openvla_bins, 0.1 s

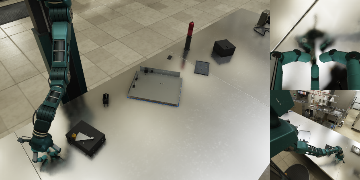R -415 311 1013, 0 72 70, 53 -59 61, 22, tips 0 -20 136, 17 10 136, -16 9 136. Base. Camera 932, 0 -72 -69

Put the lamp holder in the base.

128 129 128 128 128 128 37 128 128 128 128 128 128 128 128 128 128 128 128
